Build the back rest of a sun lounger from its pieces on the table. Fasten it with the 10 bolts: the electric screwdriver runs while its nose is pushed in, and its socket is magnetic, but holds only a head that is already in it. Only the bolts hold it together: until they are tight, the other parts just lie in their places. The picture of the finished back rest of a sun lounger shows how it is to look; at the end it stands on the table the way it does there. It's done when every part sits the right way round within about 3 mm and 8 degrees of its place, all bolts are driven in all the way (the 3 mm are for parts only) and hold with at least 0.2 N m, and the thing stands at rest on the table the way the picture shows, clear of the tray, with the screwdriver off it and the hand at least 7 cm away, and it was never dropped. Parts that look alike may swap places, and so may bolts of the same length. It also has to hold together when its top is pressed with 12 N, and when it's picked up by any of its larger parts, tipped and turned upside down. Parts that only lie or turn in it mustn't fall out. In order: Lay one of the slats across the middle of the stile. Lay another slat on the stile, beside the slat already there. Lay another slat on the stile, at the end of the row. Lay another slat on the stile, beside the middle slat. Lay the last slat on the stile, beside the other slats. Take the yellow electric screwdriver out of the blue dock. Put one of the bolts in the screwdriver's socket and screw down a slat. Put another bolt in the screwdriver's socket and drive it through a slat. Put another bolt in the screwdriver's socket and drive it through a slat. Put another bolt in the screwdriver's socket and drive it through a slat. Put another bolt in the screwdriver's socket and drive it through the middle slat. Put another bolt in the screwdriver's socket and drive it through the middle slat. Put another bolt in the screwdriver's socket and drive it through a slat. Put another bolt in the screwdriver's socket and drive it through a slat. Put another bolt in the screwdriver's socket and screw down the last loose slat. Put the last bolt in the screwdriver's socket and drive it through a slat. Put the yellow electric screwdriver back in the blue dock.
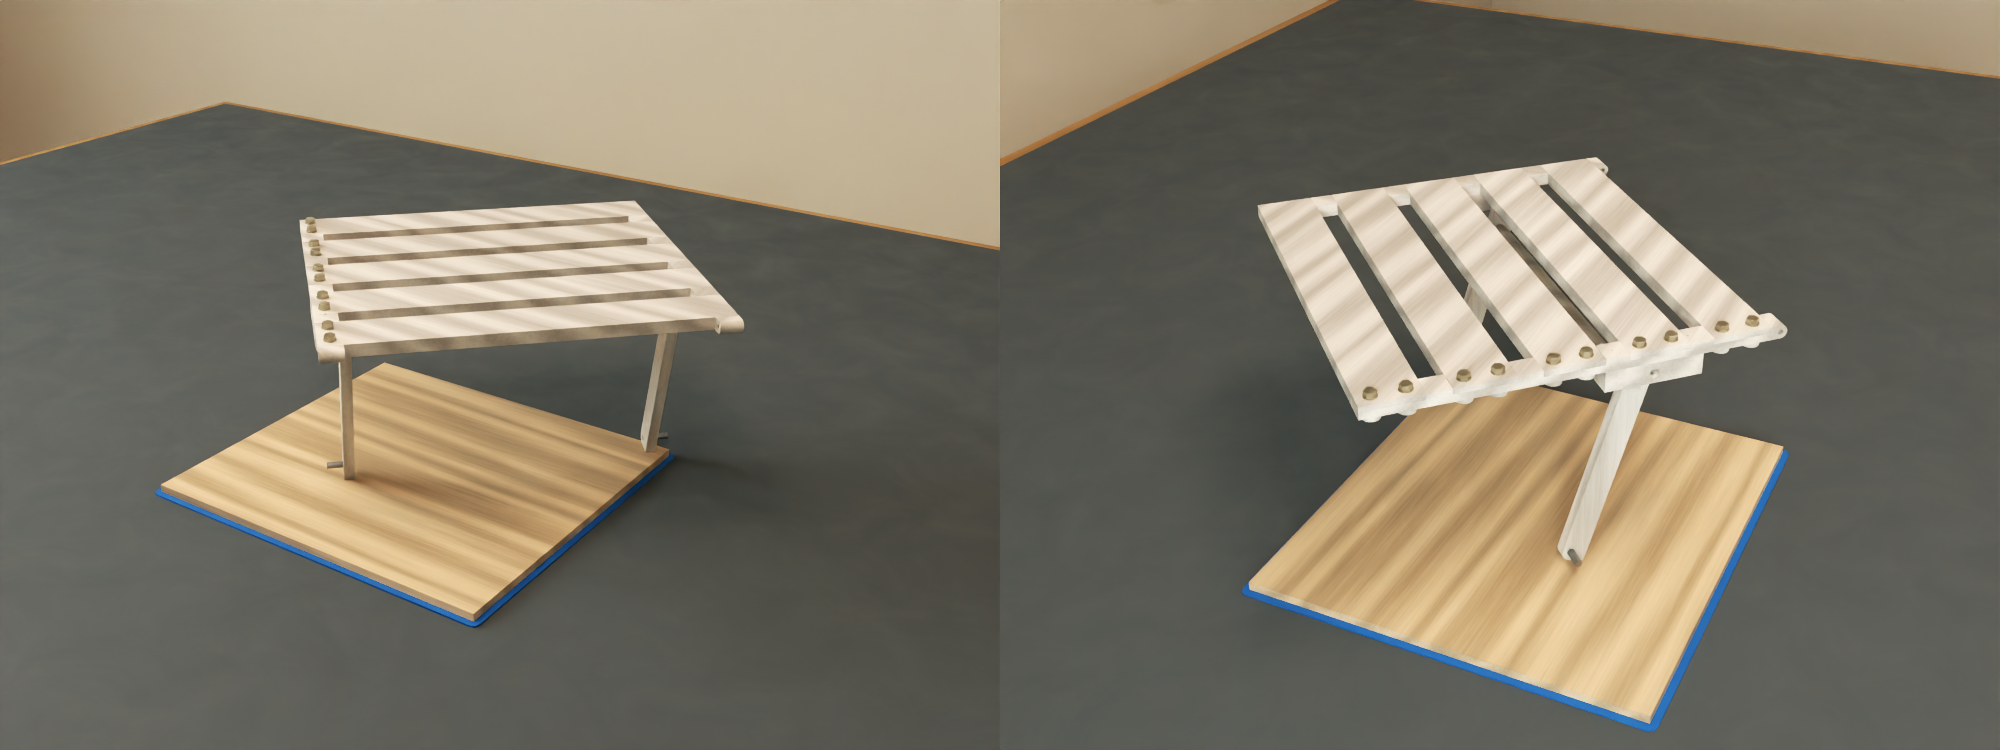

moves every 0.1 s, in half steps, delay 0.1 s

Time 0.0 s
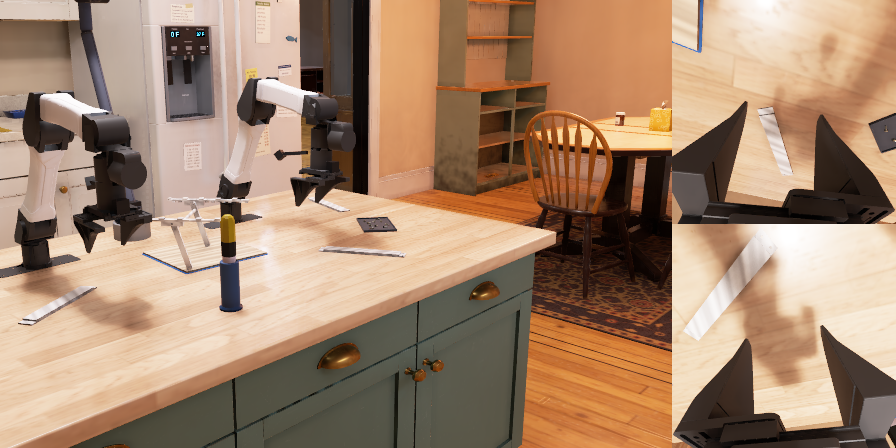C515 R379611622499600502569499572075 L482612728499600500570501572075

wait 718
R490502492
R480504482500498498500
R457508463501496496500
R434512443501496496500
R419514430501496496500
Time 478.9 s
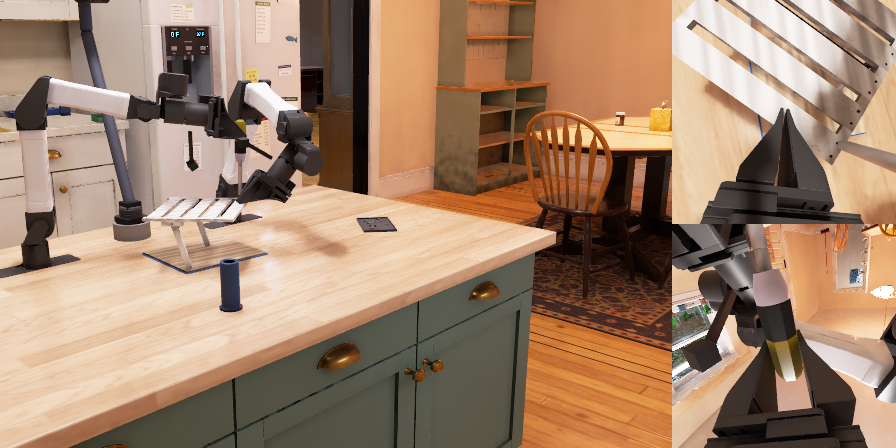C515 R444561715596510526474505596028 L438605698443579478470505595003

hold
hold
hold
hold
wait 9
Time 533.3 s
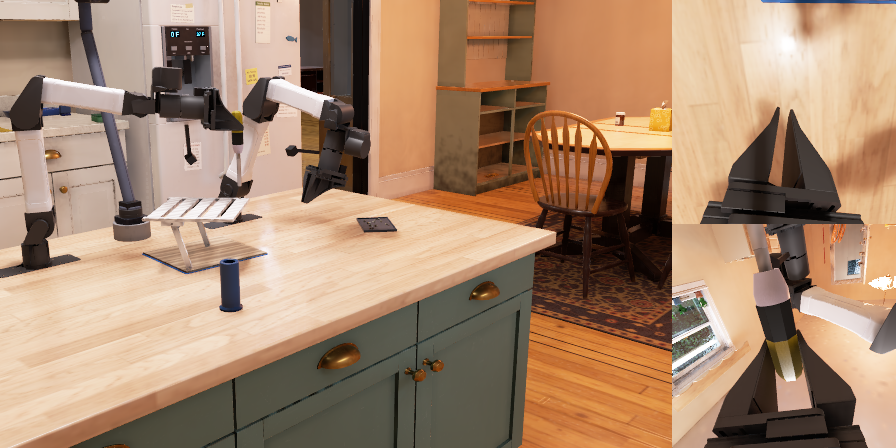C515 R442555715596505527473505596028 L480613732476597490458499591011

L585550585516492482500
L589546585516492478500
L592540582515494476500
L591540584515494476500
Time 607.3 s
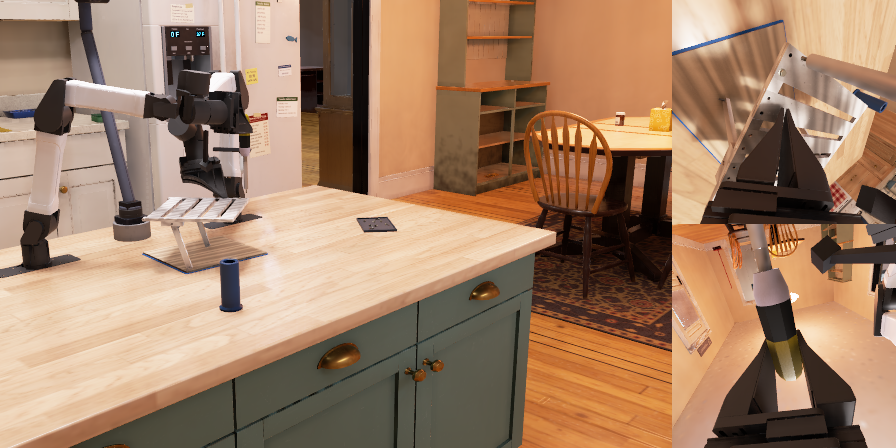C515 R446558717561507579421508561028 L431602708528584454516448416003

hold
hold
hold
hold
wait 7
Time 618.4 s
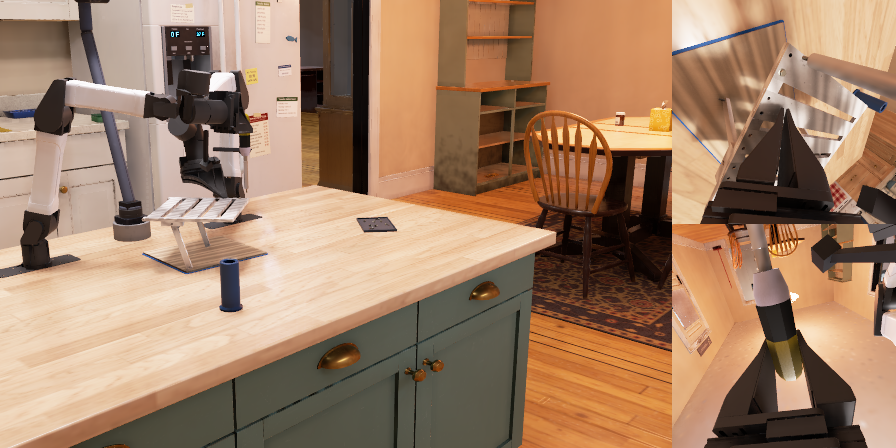C515 R446558717561506579421508561028 L431602708528584454516448416003

R505478503500498492500
R507486503501500494500
R508490500503500495500
R508492498503500495500
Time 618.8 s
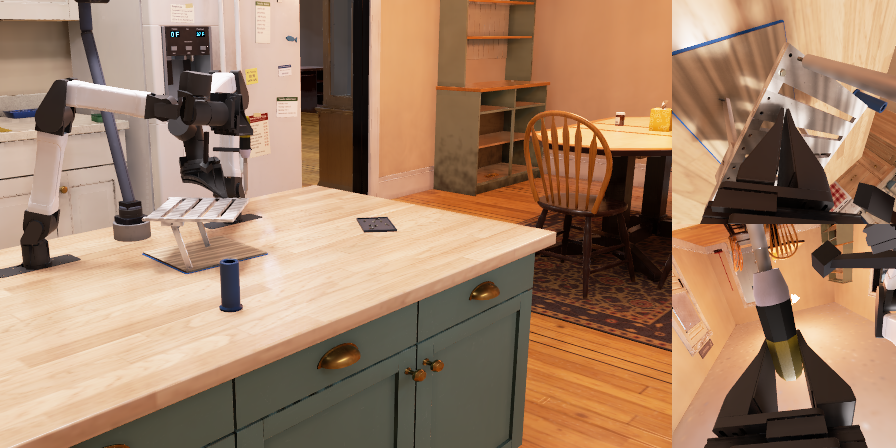C515 R446559718561508579420506560028 L431602708528584454516448416003

R507492503
R507492503501498494500
R506490499
R504490501501498494500
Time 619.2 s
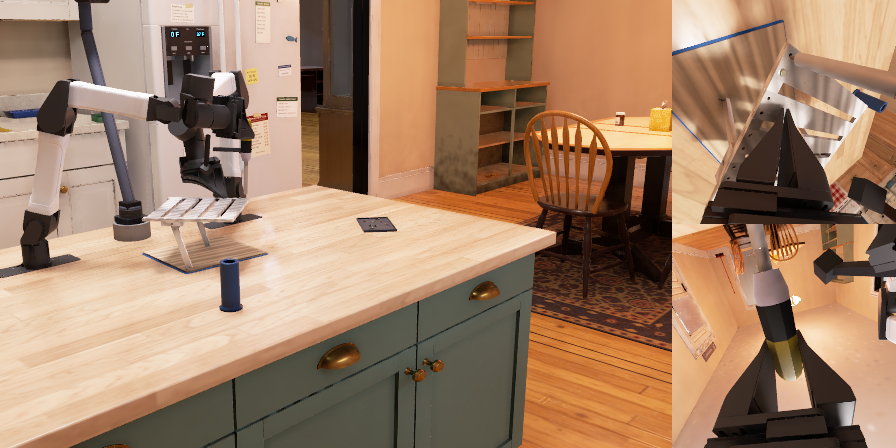C515 R447561717561509579421504561028 L431602708528584454516448416003

R504490501
R504494501
R504498499499498496500
R506502499
R506504501
R506504501500500498500
hold
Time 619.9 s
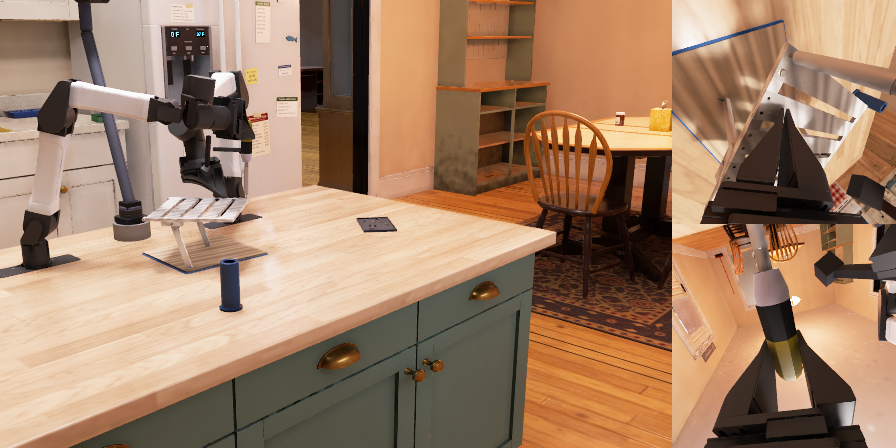C515 R447562717560509579420504560028 L431602708528584454516448416003

hold
hold
hold
hold
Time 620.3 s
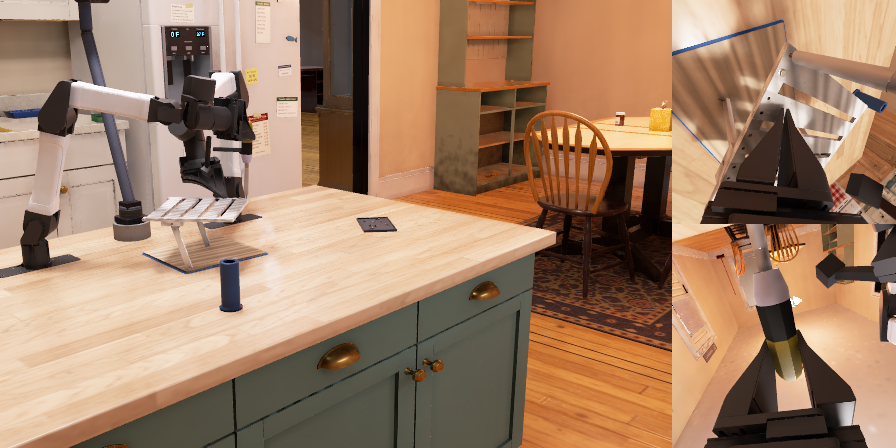C515 R448563717561509579421504561028 L431602708528584454516448416003

hold
hold
hold
hold
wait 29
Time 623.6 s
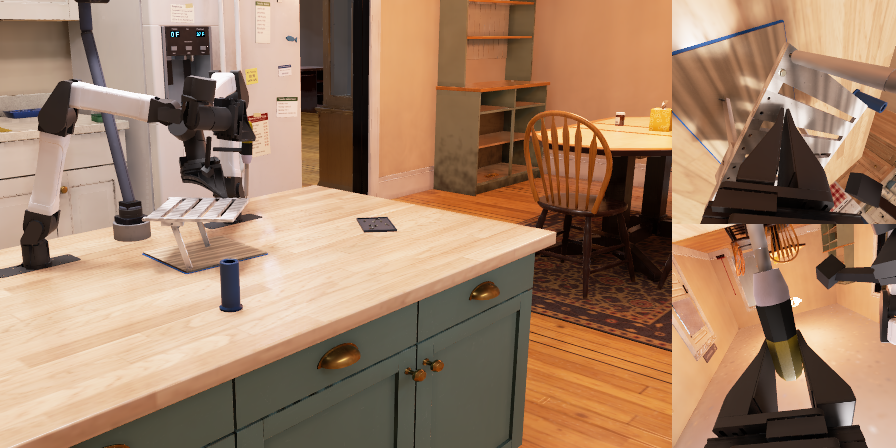C515 R448563717561509579421504561028 L431602708528584454516448416003

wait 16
R504498501
R505496503
hold
R504490499501500494500
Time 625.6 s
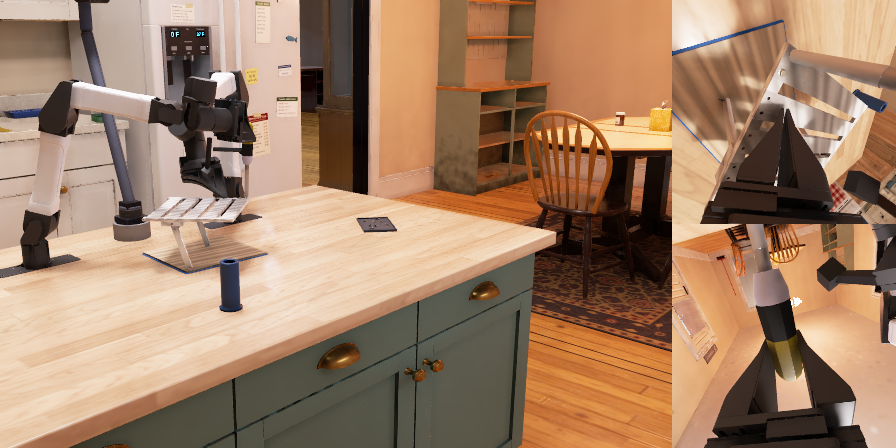C515 R448563718561510579420503561028 L431602708528584454516448416003

R506488501
hold
hold
hold
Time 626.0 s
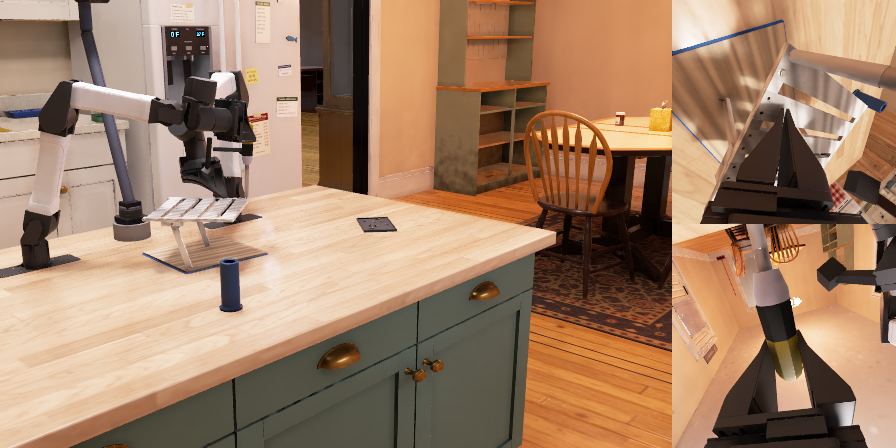C515 R448563718561510579421503561028 L431602708528584454516448416003

R507488503
hold
hold
hold
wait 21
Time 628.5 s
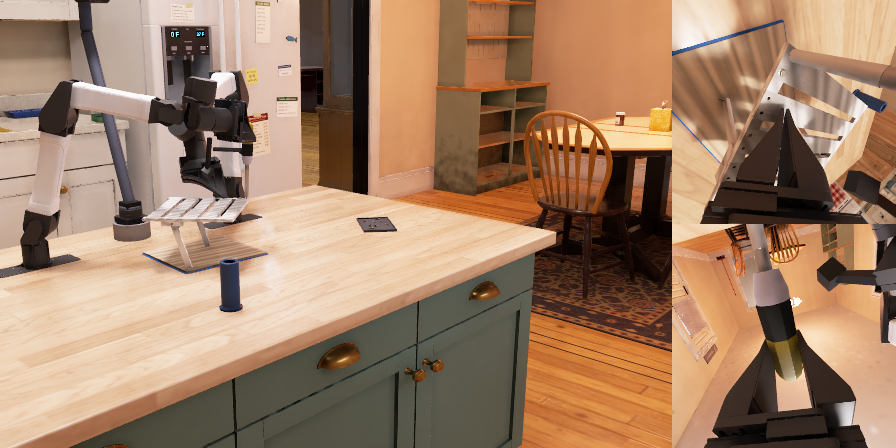C515 R448564717561510579421503561028 L431602708528584454516448416003

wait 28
R506498501502500498500
R506520499499500504500
R504546499499500515500
R500578500497500525500
R496608501498502537500
R493638495496502548500
R488656492496504556500
R485660495497504558500
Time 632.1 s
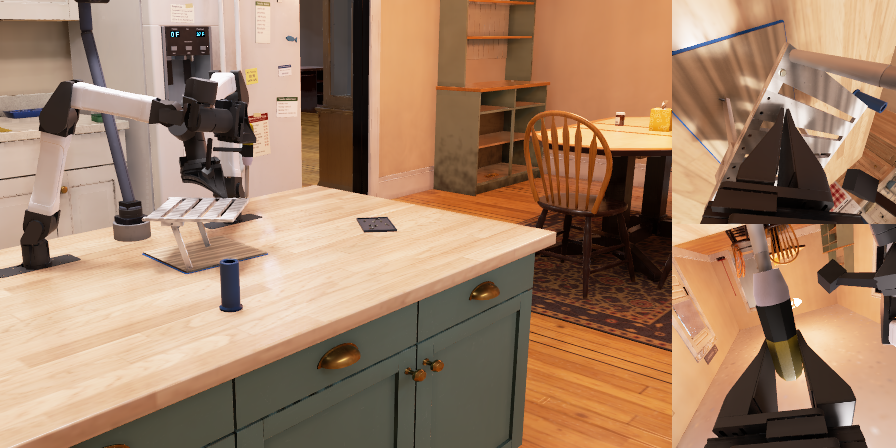C515 R448565717560511579421502561028 L431602708528584454516448416003

R485660495497504558500
R483662496
hold
hold
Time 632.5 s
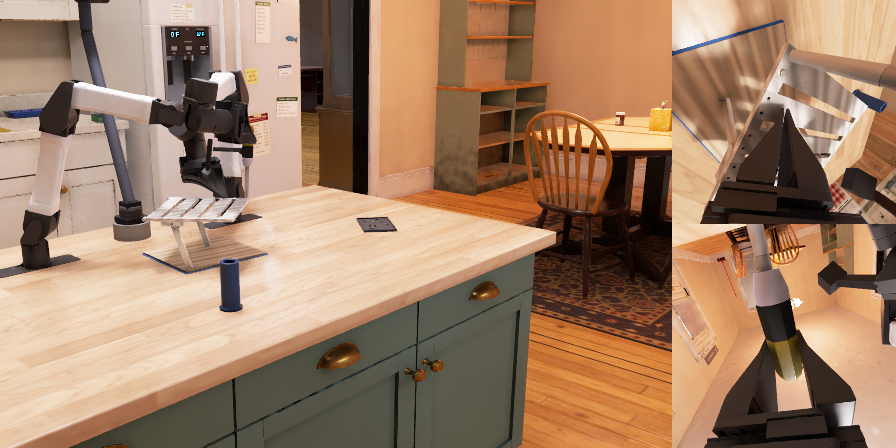C515 R448565718560511579420502561028 L431602708528584454516448416003

R484660493
hold
hold
R484658493
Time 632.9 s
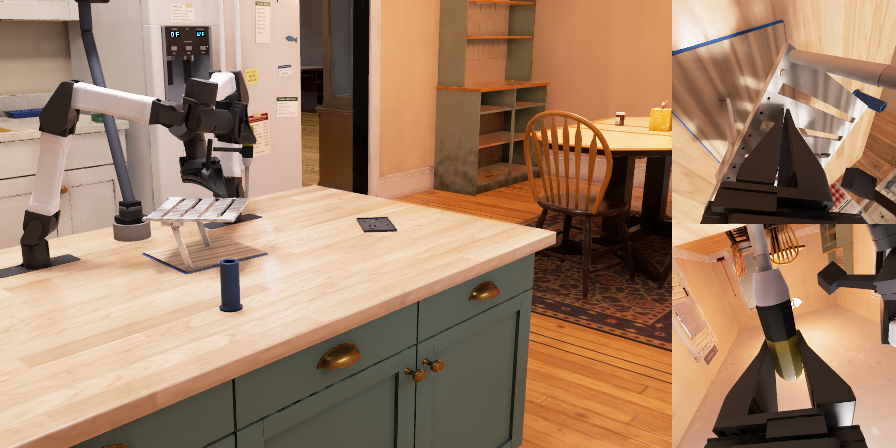C515 R448565718560511579420502560028 L431602708528584454516448416003

hold
hold
hold
R484660493
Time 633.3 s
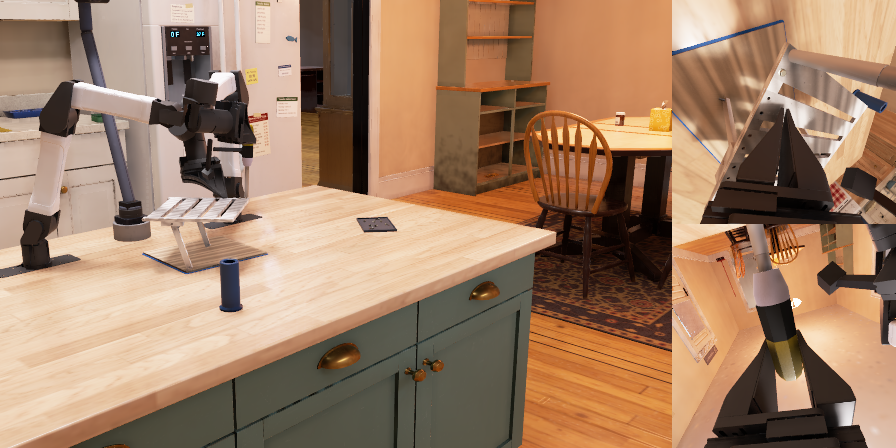C515 R448565718560511579420502560028 L431602708528584454516448416003

hold
hold
hold
R486660493
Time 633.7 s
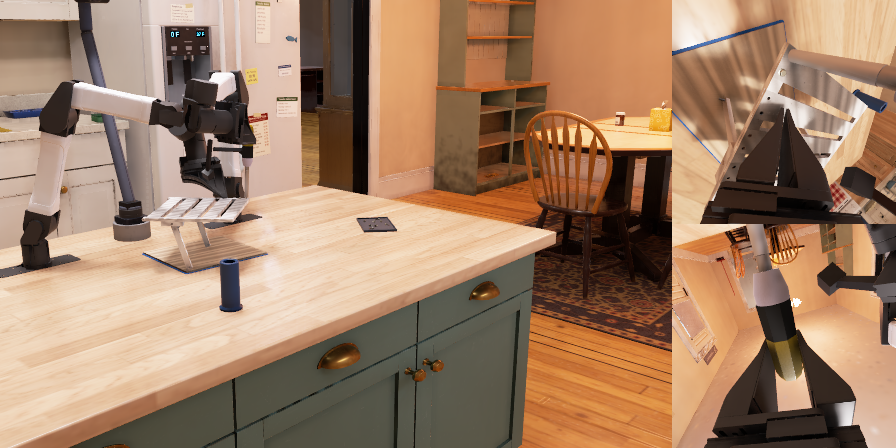C515 R448566718560511579420502560028 L431602708528584454516448416003

R486660493495504559500
hold
hold
R486658493
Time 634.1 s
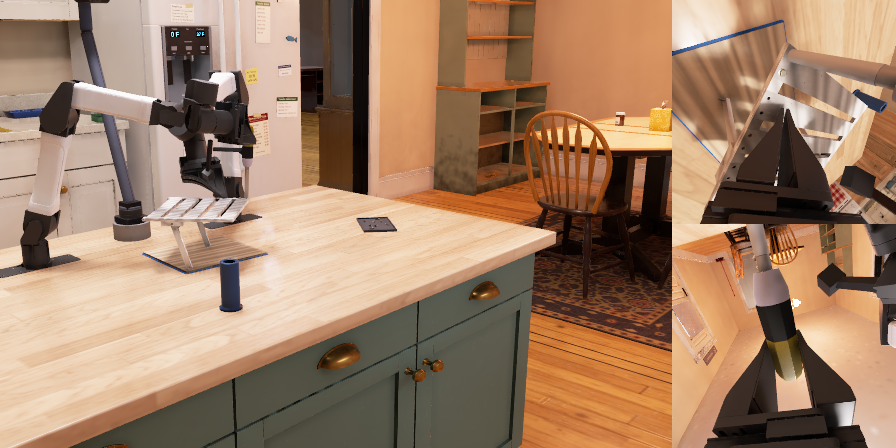C515 R448566718560511579420502560028 L431602708528584454516448416003

hold
hold
hold
hold
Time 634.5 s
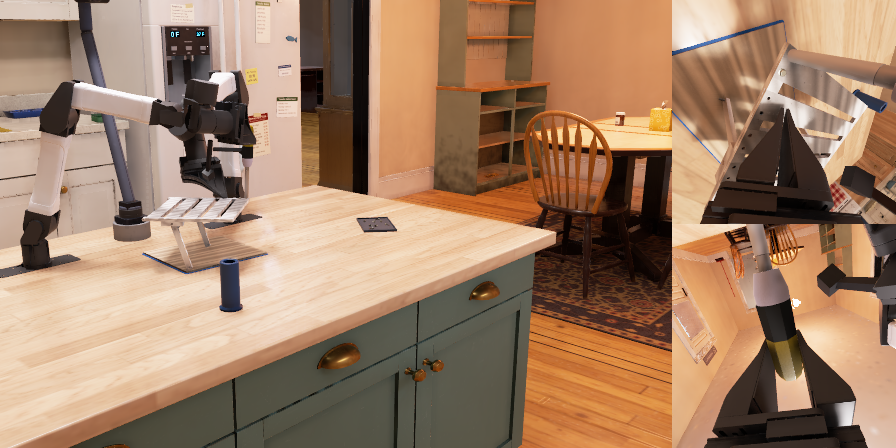C515 R448566718560511579420502560028 L431602708528584454516448416003

hold
hold
hold
R486656493
